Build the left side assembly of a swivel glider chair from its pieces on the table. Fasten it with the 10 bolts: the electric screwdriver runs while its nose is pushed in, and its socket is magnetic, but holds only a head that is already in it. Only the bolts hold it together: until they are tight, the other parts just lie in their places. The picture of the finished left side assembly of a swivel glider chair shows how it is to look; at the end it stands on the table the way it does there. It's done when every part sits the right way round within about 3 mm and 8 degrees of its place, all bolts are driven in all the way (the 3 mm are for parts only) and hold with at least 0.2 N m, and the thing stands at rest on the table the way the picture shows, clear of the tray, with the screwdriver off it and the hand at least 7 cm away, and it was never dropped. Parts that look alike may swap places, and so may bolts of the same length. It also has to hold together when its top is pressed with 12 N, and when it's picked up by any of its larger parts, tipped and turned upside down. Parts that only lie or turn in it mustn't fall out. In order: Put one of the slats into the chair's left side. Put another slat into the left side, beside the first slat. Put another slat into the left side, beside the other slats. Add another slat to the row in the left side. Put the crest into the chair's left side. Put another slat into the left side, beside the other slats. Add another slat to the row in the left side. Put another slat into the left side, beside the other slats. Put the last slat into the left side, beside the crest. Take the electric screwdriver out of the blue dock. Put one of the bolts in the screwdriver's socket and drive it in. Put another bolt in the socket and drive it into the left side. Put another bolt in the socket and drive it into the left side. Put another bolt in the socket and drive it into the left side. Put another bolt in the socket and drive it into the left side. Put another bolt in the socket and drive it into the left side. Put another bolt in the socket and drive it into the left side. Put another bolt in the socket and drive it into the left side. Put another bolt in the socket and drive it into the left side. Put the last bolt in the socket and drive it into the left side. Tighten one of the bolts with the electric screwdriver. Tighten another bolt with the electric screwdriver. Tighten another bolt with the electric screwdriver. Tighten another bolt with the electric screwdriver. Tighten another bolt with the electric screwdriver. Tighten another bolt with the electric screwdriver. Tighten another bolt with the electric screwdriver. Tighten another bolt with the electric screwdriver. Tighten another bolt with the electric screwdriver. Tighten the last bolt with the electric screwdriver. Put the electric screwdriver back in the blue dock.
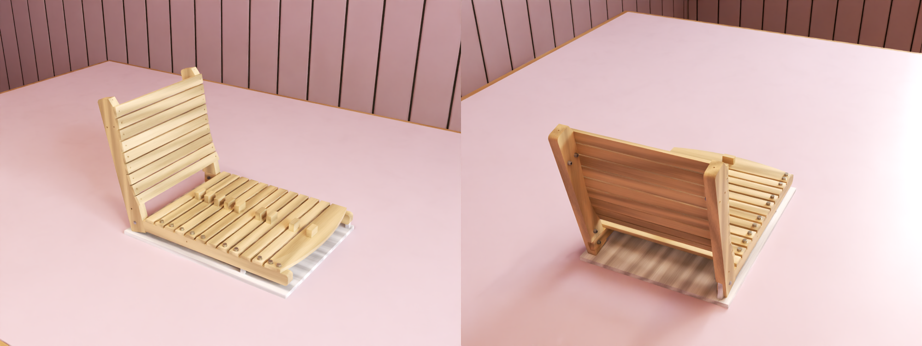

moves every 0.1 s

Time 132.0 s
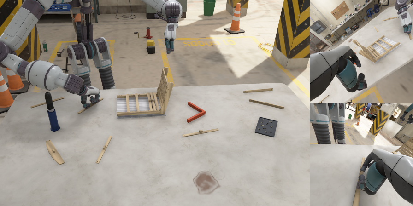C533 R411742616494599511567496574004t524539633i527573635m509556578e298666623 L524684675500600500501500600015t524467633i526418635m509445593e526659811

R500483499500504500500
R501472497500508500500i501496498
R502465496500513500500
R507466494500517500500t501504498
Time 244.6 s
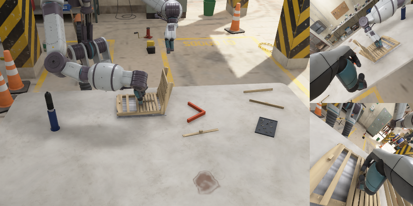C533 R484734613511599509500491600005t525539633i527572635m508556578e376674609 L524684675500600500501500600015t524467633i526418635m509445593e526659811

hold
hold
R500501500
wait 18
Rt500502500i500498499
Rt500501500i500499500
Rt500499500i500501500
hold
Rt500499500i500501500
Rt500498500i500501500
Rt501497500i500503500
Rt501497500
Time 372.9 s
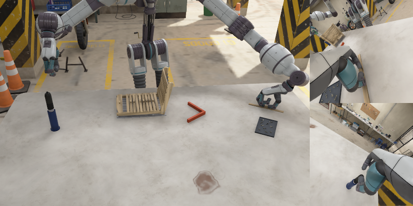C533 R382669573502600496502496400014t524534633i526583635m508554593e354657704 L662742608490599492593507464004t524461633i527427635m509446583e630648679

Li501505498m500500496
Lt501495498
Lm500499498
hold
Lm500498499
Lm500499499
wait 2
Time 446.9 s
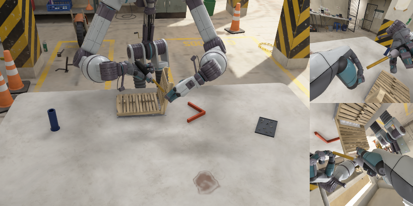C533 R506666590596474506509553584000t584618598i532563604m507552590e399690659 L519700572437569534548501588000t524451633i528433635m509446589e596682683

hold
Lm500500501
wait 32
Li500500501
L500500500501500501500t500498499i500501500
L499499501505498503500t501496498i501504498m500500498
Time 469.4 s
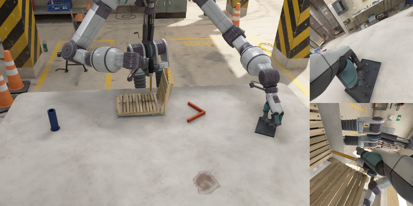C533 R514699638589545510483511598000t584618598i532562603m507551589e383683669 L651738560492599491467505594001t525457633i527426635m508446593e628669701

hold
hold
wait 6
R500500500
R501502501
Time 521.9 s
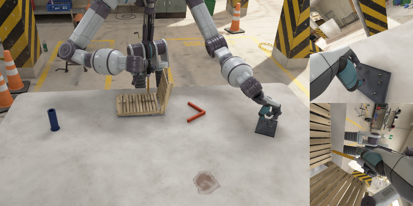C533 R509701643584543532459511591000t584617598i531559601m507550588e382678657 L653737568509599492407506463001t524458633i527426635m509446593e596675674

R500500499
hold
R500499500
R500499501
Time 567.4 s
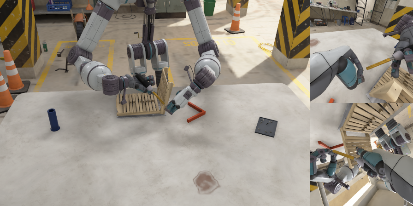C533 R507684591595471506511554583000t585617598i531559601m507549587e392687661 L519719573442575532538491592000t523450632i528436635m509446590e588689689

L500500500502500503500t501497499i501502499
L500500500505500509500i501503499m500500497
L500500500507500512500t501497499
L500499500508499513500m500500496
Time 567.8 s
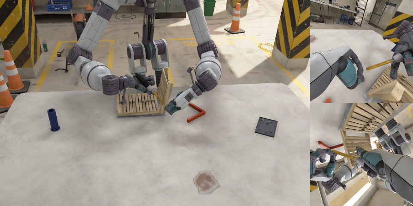C533 R507684591595471506511554583000t585617598i531559601m507549587e392687661 L518719573434566536539489591000t524449632i528436636m509446588e586689688

L499499500508499513500
L499500501508499513500m500499498
L499501501508500512500
L500500500508500512500
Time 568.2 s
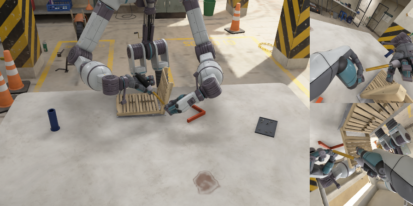C533 R507684591595471506511554583000t585617598i531559601m507549587e392687661 L518718574423548542540486590000t524449632i529436636m509445585e582690687

L499499500506500509500
L499498502
L498497503500500501500
L498498502
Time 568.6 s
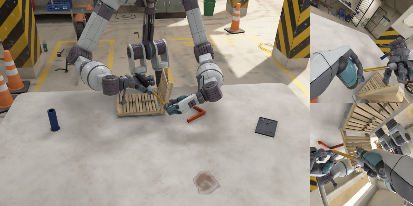C533 R507684590595471506511554583000t585617598i531559601m507549587e392687661 L517716574419539544542484590000t524449632i529436636m509445585e580690686

hold
L499499501
hold
L499500500
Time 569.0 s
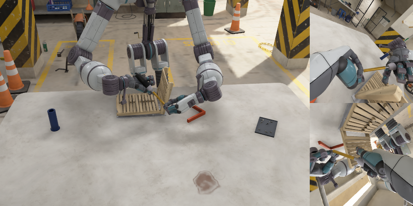C533 R507684590595471506511554583000t585617598i531559601m507549587e392687661 L516716575419539544542485590000t524449632i529436636m509445585e580690687

hold
L499500501t500497499
L499501501
L498501501
L498501500500500499500
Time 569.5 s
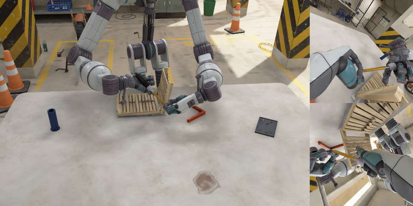C533 R507684591596471506511554583000t585617598i531559601m507549587e392687661 L516716575419539544542485590000t523449632i529436636m509445585e580691687

L498501500499500498500
L498500501497500495500i500502499
L498498501495500490500
L499495501493500487500
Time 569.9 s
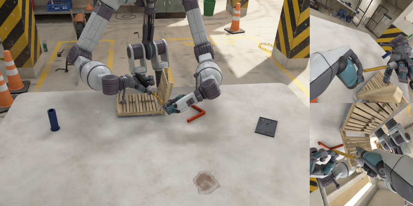C533 R506684590596472506511554584000t585618597i531559601m507549587e392686661 L516717575423547543540485590000t523449632i528436636m509445585e582690687

L499494502492500487500
L497495502494500490500
L496495502496500493500
L496496502
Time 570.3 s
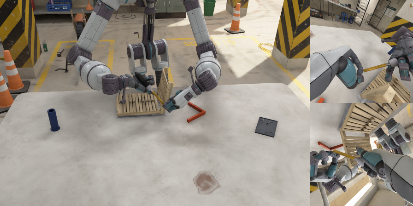C533 R506684591596472506511554584000t584618597i531559601m507549587e392686661 L516715575431562538538487591000t523449632i528436636m509445585e585690689

L497496502
L497497501
L496498500
Lt501498499
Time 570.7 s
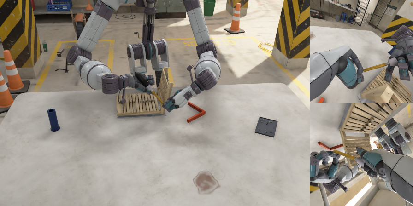C533 R506684591596472505511554583000t584618597i531559601m507549587e391686661 L516715575432563537538486592000t523448632i528435636m509445585e585690689

L496497501
hold
Li501504498
hold
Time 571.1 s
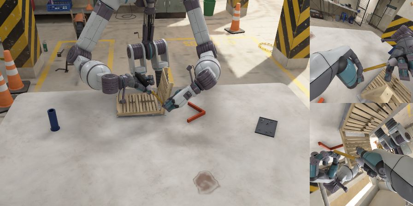C533 R506684591596473505511554583000t584618597i531559601m507549587e391686661 L515715575432563537538486592000t523448632i528435636m509445585e585690689

hold
Lt501499500
Lm500500499
L499499500
L501501499m500500498
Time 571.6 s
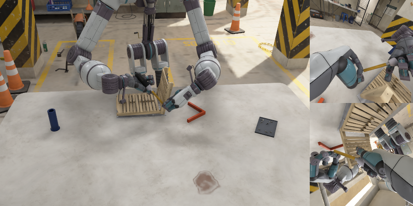C533 R506684591596473505511554583000t584618597i531559601m507549587e391686661 L516715575432563538538486592000t523448632i528435636m509445584e585690689

L502502498t501500500i500503498
L503502497m500500501
L505504497i500502498
L506507496t501500501m500501503
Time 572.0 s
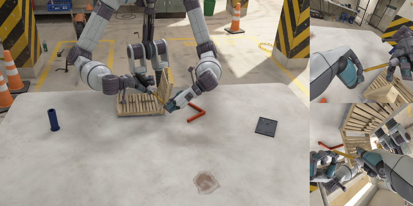C533 R507684590596472506511554583000t585617597i531559601m507549587e392686661 L517716574432563538538487591000t524448632i528436636m509445584e586690688

L505505497i500500499m500501503
Lt500501501m500500503
Lm500500503
L500500500
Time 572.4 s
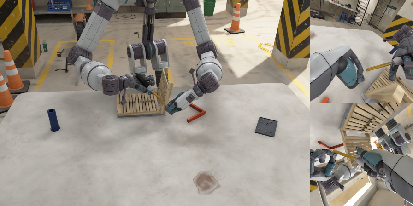C533 R507684590595471506511554583000t585617597i531559601m507549587e392687661 L518718573432563538538487591000t524448632i528435636m509446588e586689688

hold
Lm499500501
hold
hold
Lm500500501
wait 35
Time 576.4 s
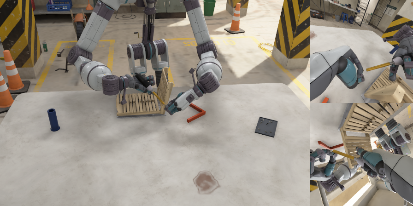C533 R507684590595471506511554583000t585617597i531559601m507549587e392687661 L518718573432563537538487592000t524448632i528435636m508446590e586689688

L500500500501499500500t501500500i500503498
L501500501505498502500t501498499i501504497m500499498
L501500502508497504500i501504498m500500496
L500500502509496505500i501505498
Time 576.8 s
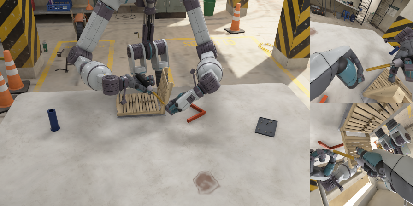C533 R507684591595471506511554583000t585617597i531559601m507549587e392687661 L519718574429558539536482592000t524448632i528435636m508446588e585689688

L499500502509496505500m500500497
L499500502509496505500m500499498
L499500502508497504500
L498500502
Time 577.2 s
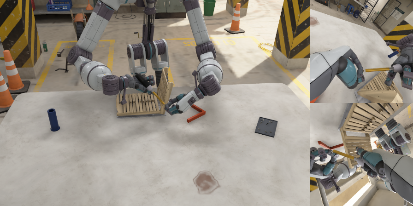C533 R507684591595471506511554583000t585617597i531559601m507549587e392687661 L518717575423547542532472590000t525449632i528436636m508445585e584690688

L498498501
L498498501
L499499501
L499499502
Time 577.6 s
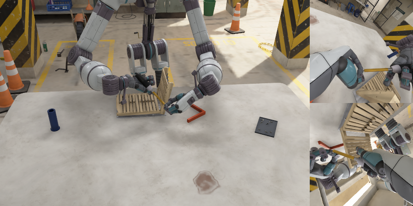C533 R507684591595471506511554583000t585617597i531559601m507549587e392687661 L517717575423547543532472590000t525449632i528436636m508445585e584690688

L499498501
L498499500
L498499500
L498499501
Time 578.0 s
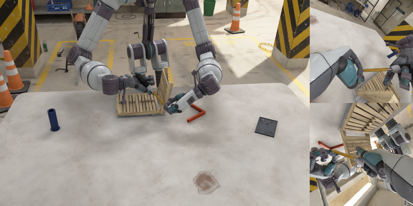C533 R507684591596471506511554583000t585617597i531559601m507549587e392686661 L517716575423547543532472590000t524449632i528436636m508445585e584690688

L498500502
hold
L498501501m500500499
L498500501499500499500
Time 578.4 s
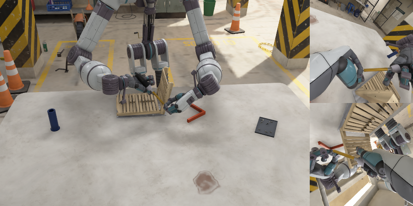C533 R507684591596472506511554583000t585617597i531559601m507549587e392686661 L516717575423547542532472590000t524449632i528436636m508445584e583690688

L499499501497500496500
L499497501495500491500
L498495501494500488500
L497494501493500487500t501497499i501505497m500500499
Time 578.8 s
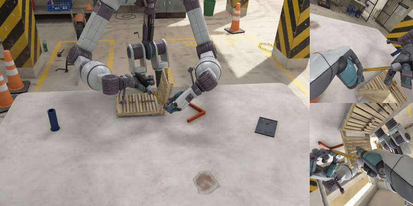C533 R507684591596472506511554583000t585617597i531559601m507549587e392686661 L517716575428558539529474592000t524449632i528436636m509445584e586690689

L497494501493500488500m500500498
L497495501495500492500t502496498i501506496m500500497
L497495501498500496500m500500497
L497496502
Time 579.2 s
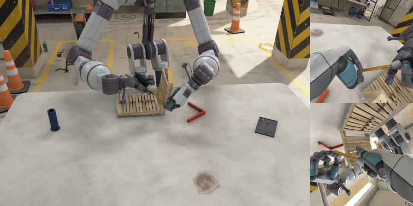C533 R506684591596472506511554583000t585617597i531559601m507549587e392686661 L516715576436569535526477594000t523448632i528436636m509445581e588690690

L497496502m500499498
Rm500502494 L497498501
L496499501
hold
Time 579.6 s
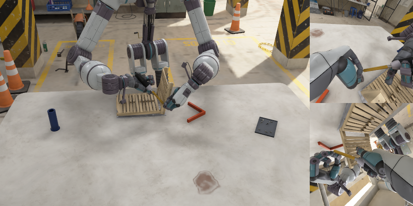C533 R506684591596472506511554584000t584618597i531559601m507549587e392686661 L516715576436569535526477594000t522448632i528435636m509444579e588690690

L497498501
hold
hold
hold
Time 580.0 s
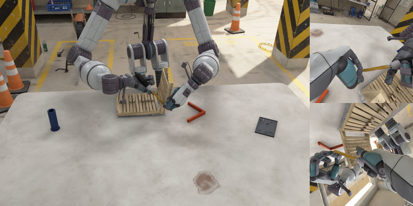C533 R506684591596472506511554584000t584618597i531559601m507549587e391686661 L516715576436569535526477594000t522448632i528435636m509444579e588690690

hold
hold
Lt502497499i501505497
L500500500t502498500i501504498
